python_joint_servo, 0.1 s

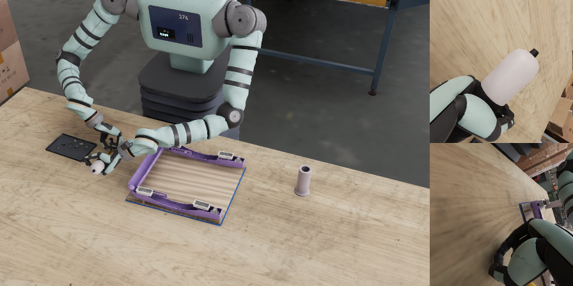R joints 27 41 -37 105 95 -77 -57, 398 -118 -1, 29 11 -95, -38 92 -1, 0, tips 16 34 90, 16 44 91, 5 38 53. L joints 40 10 -40 75 60 -34 138, 551 -113 82, 28 -95 16, -43 2 90, 0, tips 13 -31 102, 17 -37 103, 4 -35 101. Torso joints 240. Base. Camera 1477 688 1132, -71 -28 -64, -37 93 1
right.servo_j([0.469, 0.716, -0.651, 1.836, 1.663, -1.350, -0.992])
right.gripper.move(0.000)
right.move_thumb(0.016, 0.034, 0.090)
right.move_index(0.016, 0.044, 0.091)
right.move_middle(0.005, 0.038, 0.053)
left.servo_j([0.698, 0.182, -0.705, 1.314, 1.042, -0.587, 2.405])
left.gripper.move(0.000)
left.move_thumb(0.013, -0.031, 0.102)
left.move_index(0.017, -0.037, 0.103)
left.move_middle(0.004, -0.035, 0.101)
torso.move(0.240)
base.move(0.000, 0.000, 0.000)

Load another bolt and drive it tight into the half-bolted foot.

right.servo_j([0.467, 0.713, -0.651, 1.831, 1.659, -1.348, -0.996])
right.move_thumb(0.017, 0.046, 0.082)
right.move_index(0.018, 0.034, 0.085)
left.servo_j([0.682, 0.171, -0.702, 1.328, 1.011, -0.598, 2.425])
left.move_thumb(0.020, -0.048, 0.095)
left.move_index(0.014, -0.014, 0.089)
